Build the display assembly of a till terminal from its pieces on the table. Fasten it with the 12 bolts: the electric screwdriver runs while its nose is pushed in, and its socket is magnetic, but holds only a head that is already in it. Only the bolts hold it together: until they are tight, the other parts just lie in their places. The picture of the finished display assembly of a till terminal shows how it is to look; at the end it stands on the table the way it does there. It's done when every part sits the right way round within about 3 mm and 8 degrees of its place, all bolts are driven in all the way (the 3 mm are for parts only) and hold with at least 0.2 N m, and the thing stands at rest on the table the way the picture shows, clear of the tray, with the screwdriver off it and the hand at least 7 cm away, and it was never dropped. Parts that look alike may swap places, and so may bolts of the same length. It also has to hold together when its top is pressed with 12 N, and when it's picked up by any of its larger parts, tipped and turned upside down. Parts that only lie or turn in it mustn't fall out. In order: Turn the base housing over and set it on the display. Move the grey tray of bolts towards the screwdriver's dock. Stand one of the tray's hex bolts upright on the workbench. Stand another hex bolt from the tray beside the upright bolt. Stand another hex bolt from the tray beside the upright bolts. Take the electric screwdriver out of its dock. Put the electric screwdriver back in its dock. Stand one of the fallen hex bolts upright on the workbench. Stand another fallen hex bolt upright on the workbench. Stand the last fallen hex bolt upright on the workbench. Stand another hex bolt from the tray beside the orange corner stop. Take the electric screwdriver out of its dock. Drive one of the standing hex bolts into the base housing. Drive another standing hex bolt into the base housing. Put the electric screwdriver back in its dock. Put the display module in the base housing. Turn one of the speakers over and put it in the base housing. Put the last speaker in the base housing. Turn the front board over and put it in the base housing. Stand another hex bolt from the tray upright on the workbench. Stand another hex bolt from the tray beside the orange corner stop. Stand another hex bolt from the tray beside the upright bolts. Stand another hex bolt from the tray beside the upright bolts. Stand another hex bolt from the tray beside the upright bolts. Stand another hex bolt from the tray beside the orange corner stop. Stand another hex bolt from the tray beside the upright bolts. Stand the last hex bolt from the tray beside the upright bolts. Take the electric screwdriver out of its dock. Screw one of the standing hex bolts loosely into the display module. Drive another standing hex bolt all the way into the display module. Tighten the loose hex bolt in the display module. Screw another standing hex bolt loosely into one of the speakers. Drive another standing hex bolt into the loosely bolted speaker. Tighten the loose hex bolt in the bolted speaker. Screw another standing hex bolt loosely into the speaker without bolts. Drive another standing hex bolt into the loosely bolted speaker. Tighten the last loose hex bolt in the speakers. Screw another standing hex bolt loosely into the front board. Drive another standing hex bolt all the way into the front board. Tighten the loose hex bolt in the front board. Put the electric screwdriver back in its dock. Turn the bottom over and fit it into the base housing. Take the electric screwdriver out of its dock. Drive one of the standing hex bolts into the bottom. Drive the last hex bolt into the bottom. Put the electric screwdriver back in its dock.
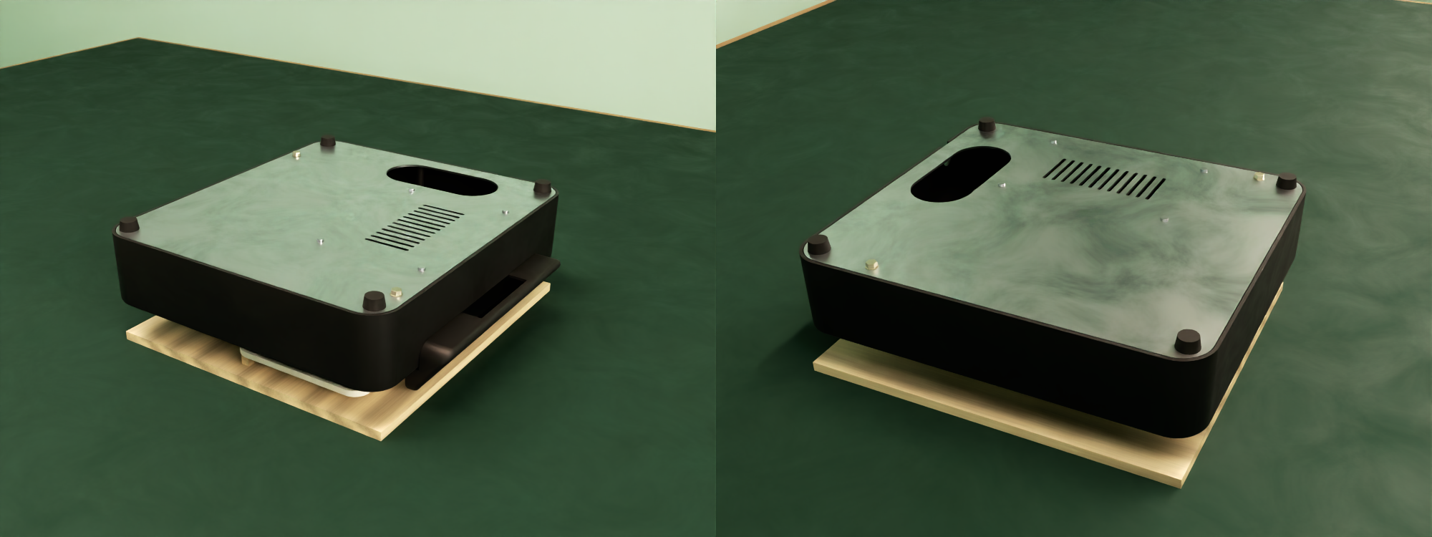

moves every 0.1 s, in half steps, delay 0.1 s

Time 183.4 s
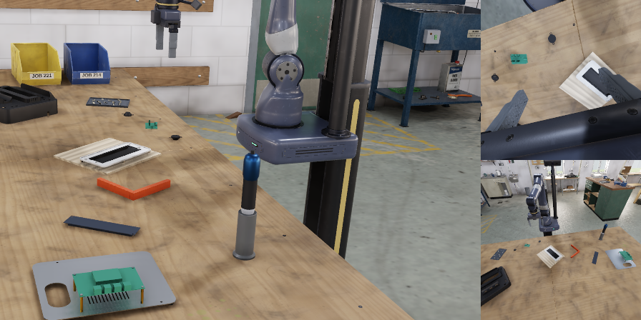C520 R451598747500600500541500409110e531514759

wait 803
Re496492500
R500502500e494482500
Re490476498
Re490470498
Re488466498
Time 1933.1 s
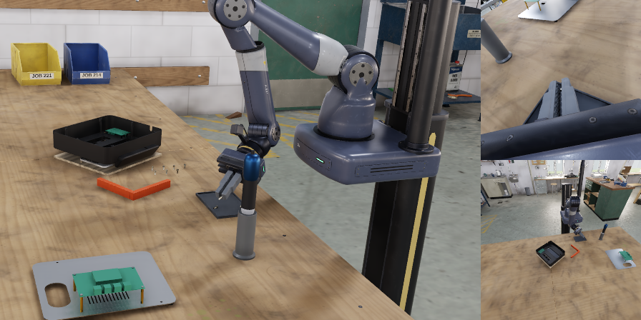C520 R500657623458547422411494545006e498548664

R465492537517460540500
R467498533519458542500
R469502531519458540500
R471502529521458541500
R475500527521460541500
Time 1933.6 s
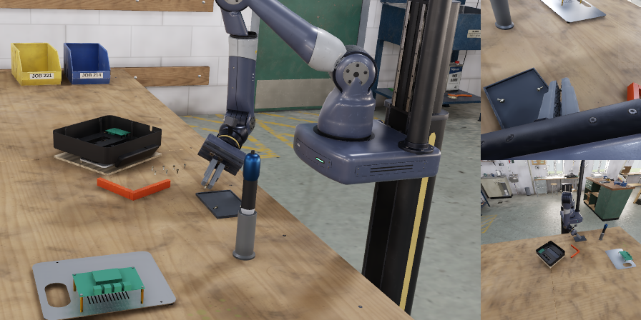C520 R490654633472547416411454504006e498542682

R475500527521460539500
R475502529523458539500
R475504531525458539500
R475504529523458539500
R475504529523458539500
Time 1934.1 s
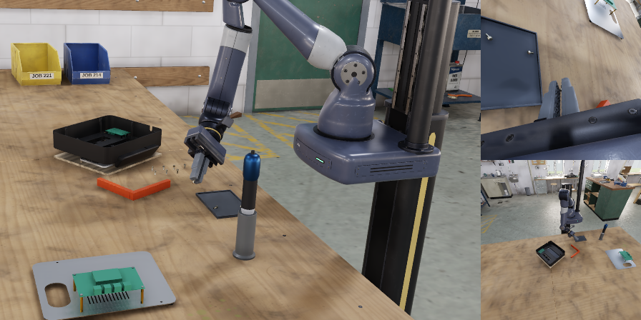C520 R483655641485557419442429460006e502537688

R477504529525458537500
R479502530525458535500
R479502528525456535500
R477504527525454535500
R475504527525456533500
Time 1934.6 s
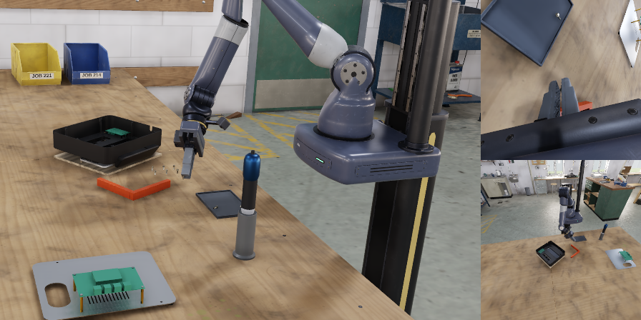C520 R476656649494572430491430429006e504533689

R475502529527456533500
R475500529527454533500
R477500529525452531500
R477502531525452529500
R477502531527454527500
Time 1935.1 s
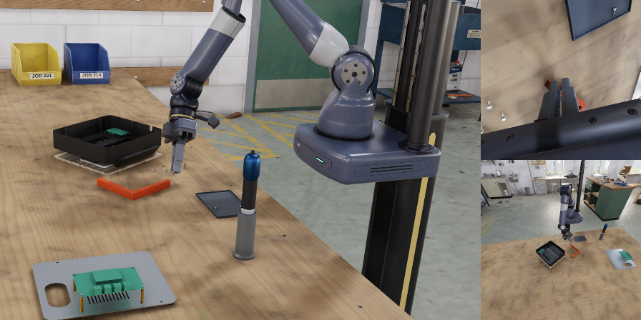C520 R469657658497586448544455423006e507530686

R475502531527452527500
R473502531527450527500
R473504529525454525500
R477508527522458521500
R481516522518468514500
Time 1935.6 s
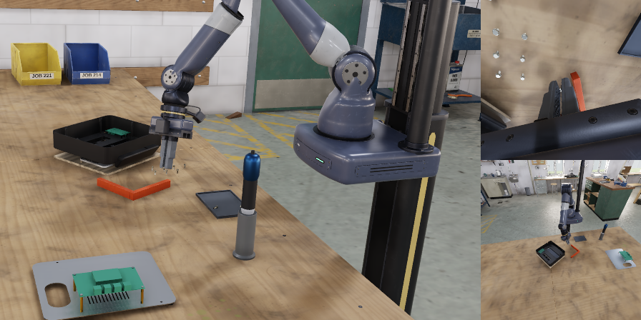C520 R462658666493595469583488445006e508529684

R486524514512480510500
R494526508508488506500
R500522502
R502512500
hold
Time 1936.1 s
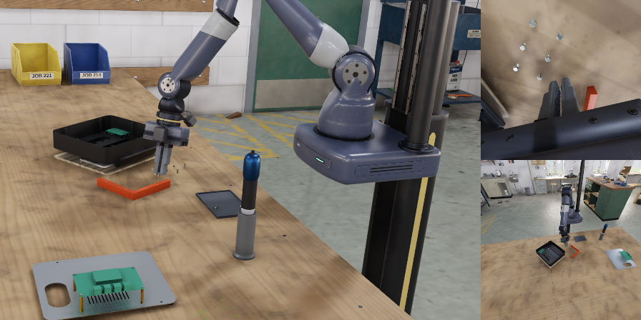C520 R459663670490597477592500461006e505533683

hold
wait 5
R502500500
R500502500
R500504502
R500504502
